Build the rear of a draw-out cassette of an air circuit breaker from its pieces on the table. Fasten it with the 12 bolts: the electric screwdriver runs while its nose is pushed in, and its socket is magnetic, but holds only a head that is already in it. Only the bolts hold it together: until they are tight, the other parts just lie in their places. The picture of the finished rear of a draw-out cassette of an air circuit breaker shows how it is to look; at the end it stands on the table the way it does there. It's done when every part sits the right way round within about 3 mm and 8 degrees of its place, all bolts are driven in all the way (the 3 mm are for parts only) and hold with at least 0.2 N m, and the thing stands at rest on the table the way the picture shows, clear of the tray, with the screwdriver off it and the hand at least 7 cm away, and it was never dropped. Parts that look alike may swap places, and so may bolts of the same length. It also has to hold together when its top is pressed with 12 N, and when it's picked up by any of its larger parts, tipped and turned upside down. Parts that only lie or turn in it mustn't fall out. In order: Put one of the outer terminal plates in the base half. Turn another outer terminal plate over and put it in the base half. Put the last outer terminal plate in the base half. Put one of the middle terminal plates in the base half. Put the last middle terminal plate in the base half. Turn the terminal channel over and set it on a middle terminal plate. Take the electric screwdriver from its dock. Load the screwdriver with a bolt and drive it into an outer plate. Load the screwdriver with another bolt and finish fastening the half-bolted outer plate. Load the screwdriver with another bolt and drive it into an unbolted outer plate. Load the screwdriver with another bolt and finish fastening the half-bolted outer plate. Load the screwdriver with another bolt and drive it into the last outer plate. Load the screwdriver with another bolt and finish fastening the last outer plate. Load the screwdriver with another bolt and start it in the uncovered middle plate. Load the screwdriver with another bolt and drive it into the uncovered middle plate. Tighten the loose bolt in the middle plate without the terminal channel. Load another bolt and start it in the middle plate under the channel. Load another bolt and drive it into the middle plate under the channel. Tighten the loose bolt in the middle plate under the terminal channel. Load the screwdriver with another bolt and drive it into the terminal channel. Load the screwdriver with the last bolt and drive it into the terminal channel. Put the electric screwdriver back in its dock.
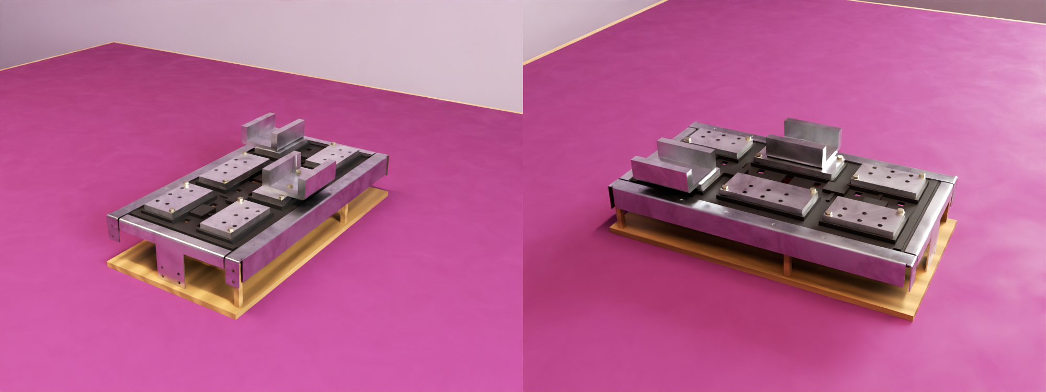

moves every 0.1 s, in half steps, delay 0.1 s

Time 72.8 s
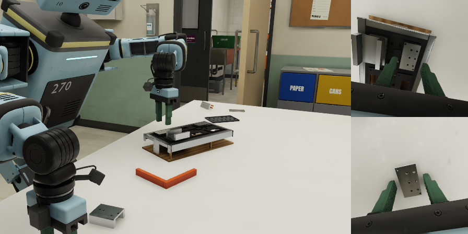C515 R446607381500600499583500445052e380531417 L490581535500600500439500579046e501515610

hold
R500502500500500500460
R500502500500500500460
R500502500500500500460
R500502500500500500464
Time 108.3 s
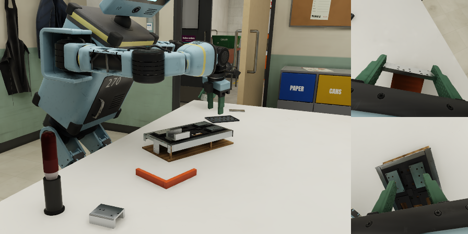C515 R540574556507597523551516415053e479526491 L543591696447577465448502585086e499525724

R504466524533518497500 L497444410494476494500
R505464526533516497500 L499452403492474494500
R505462526533516499500 L500456398492474494500
R503462527533516499500 L497458395492476494500
R503464527534514501500 L493460396489476493500
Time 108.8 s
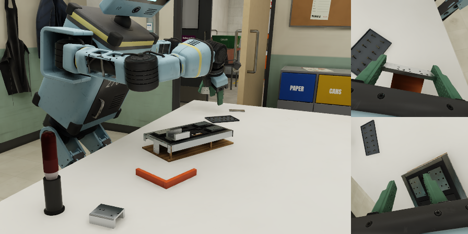C515 R541564562515586549537541417053e475531486 L542577672460577451431510572086e493522727

R504468528534514501500 L495462396489476493500
R504472530532514501500 L499466396490476495500
R508478533532512501500 L501466396488476496500
R510488535530510502500 L501468396488474496500
R508498535524508502500 L501468391488474496500
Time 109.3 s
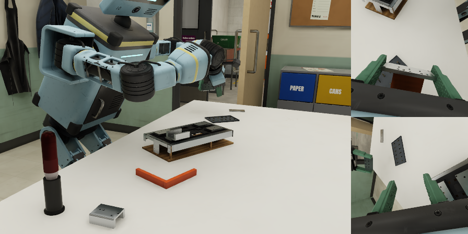C515 R543555570522567571526566429053e472538484 L542568644476574437418519554086e495522726

R509504531518506502500 L502470387488476496500
R509508524511504500500 L504472386488476496500e547502471
R506510517 L505474390488476496500
R503508509 L504478392486478497500e554500462
R499506504 L504486392486478497500
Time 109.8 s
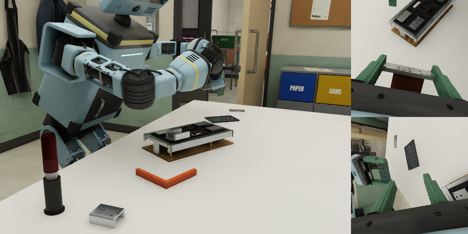C515 R545556578525557578522575438053e473543487 L543560614495568427409527532086e505523720

L507488394486478497500
R500496500500500500500 L505496396487478498500
L507506406489482498500
L507510423490486497500e546506443
L506512447493490498500
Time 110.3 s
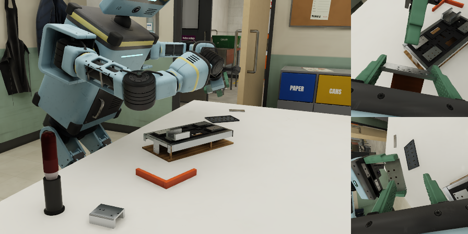C515 R545557579525557578521576438053e473544488 L545559587511559420406531511086e521525706

L504508469
L503504486
L502502495
hold
hold
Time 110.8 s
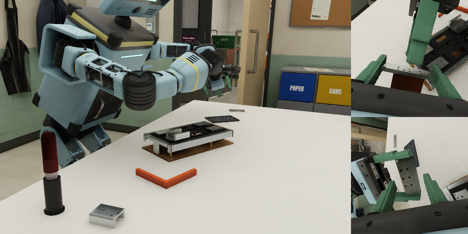C515 R545557579525557578521576438053e473544487 L546561579515557419405532505086e526526699

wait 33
R501502502
R501504504
R501508510
R503510514502498499500
R505510513
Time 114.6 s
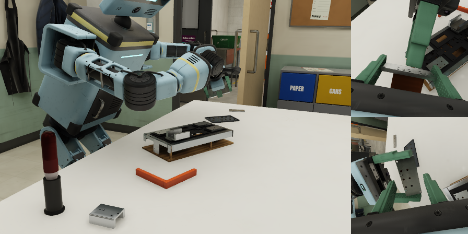C515 R545558580525557578521576438053e474544488 L546561578515557419405532505086e526526699

R504508511502500499500
R501506510
R502506506
hold
hold
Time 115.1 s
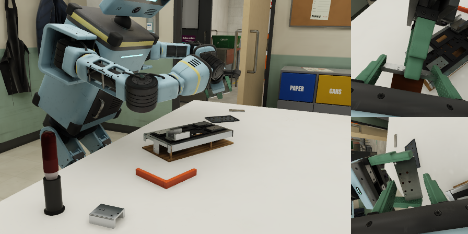C515 R546560582524556579522576439053e474546490 L546561578515557419405532505086e526526699

R500500500500500500460
R500500500500500500460
R498500501500500500460
R500500500500500500464
hold
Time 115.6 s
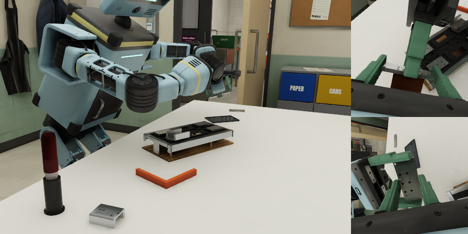C515 R546560583524556579522576439036e474546490 L546561578515557419405532506086e526526699

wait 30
L500500500500500500514
hold
hold
hold
L499500503
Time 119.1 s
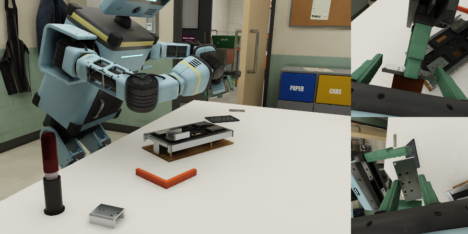C515 R546561583524556579522576439036e475546491 L546561578515557419405532505100e526526699

L498496505
R497496499 L496490512
R495494493 L495484521
R493490486497498499500 L494478532
R487486477491496499500 L496474544501496504500
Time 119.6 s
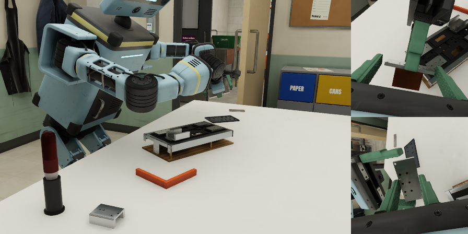C515 R545560582524556579522576439036e474546490 L545559582515557419405532505100e525525702

R480486469482494498500 L501474555503494509460
R471486461476492498500 L505480562508490516460
R466488457470488498500e491450474 L509488567511486519460
R459496457467486497500 L517496570513482523471
R454502459465486498500 L524502572514480527500
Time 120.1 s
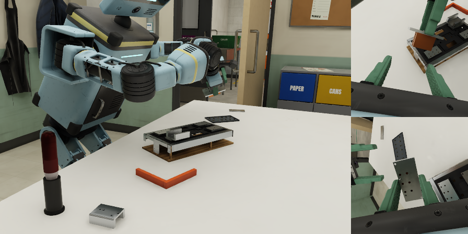C515 R539557572520572567529561426036e473537484 L546553598515563424402520498060e515522712

R452506462466486499500 L527508571514478527500
R453506464467484501500 L532512571515478524500
R450512462467484501500 L532514571515478524500
R449514463467484501500 L530516572515476524500
R447516466467482503500 L531518570514474522500
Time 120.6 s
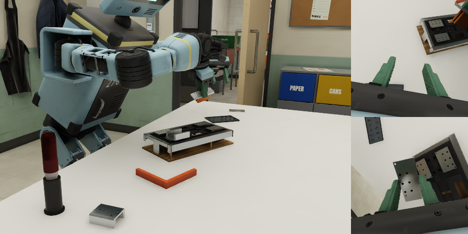C515 R526560561513589543541535416036e470527480 L554556618512575435402497478053e507522719

R450520467468482505500 L533518569516474522500
R453526470466482506500 L533518569516474522500
R457532475466482506500 L534520571516474520500
R461538480470482506500 L534522571515472518500
R470540481473484508500e510492509 L533522569517472517500
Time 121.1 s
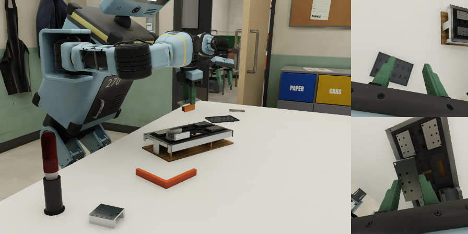C515 R513567553504599514555510417036e470521479 L562561637510586449413482454053e504522721

R479542484479488507500 L535520568517472517500e504496499
R488542491485492505500 L537520568517472517500
R494538496492496501500 L537524568516470515500
R497534497496498501500 L534530566518470515500
R499520498 L534526566517470513500
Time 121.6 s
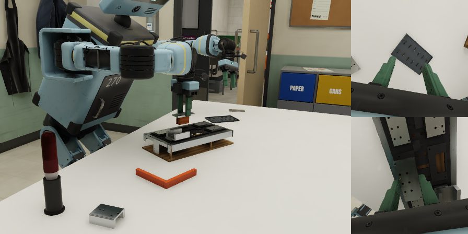C515 R509579550500600500561500421036e472522482 L571568656507593465433478429053e505521721

R500512500 L534526566517470511500
R501504502 L534530566517470511500
L534532564518470508500
L533534563518468508500e515498488
L532538561518468508500
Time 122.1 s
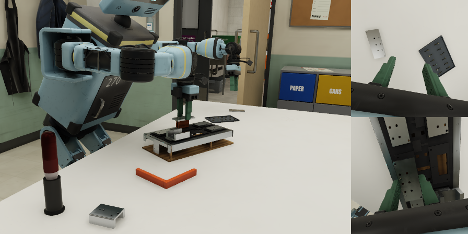C515 R509581550499600499561500421036e472524482 L580576674504598481458484410053e508523718

L533542556517468507500
L527548552517470505500
L522550543516474503500
L517550534514478503500
L510546522510484503500
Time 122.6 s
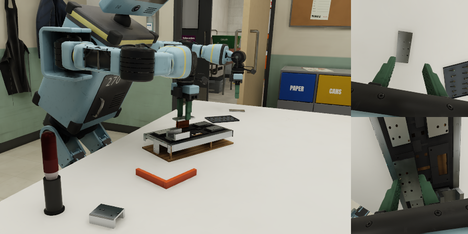C515 R509581550499600499561500421036e472524482 L587588688501600497485497401053e513524714

L506538511506490500500e510502492
L503528503
L502514499
hold
L500502500
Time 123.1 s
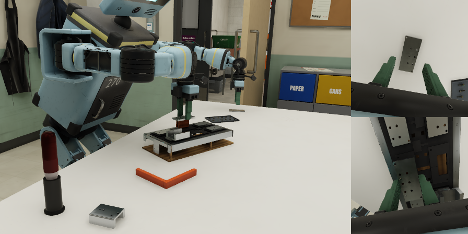C515 R509581550499600499561500421036e472524482 L588596691500600500492500400053e516526712

hold
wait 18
R500500500499500498500
R499504503
R499506503499500498500
R500506500
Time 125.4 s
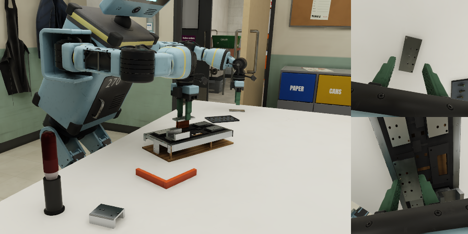C515 R509582550500600499561499421036e472525482 L588596691500600500492500400053e516526712

R500504500
R500504500
hold
R500500500
hold
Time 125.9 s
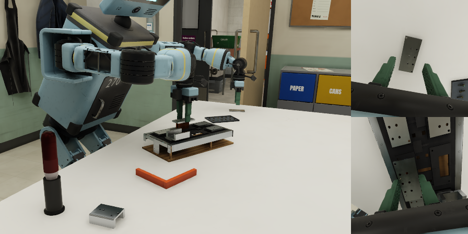C515 R509584550501600499561499421036e472526482 L588596691500600500492500400053e516526712

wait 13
R500504500
R498508501
R498510501
R500508500
R500510500
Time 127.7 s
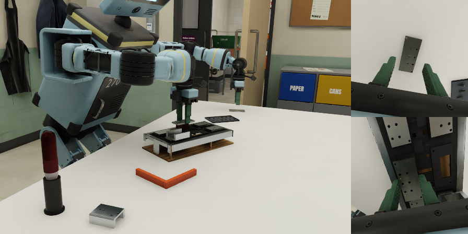C515 R509585550501600499561499421036e472527482 L588596691500600500492500400053e516526712

R500510500
R500508500
R500508500
R501510502
R501510502
